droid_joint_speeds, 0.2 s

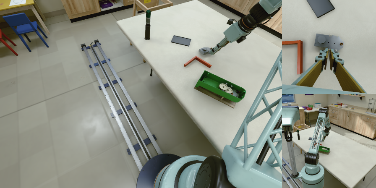R joints 25 45 97 34 34 -86, 854 -277 36, 27 21 -94, 54 -84 -4, 6. Torso joints 7. Base. Head 2 57. Camera 50 213 664, 55 2 -84, 4 -100 0

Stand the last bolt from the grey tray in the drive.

[0.00, 0.01, 0.01, 0.02, -0.02, -0.02, 0.96, 0.000, 0.000, 0.000, 0.00, 0.00, 0.00]
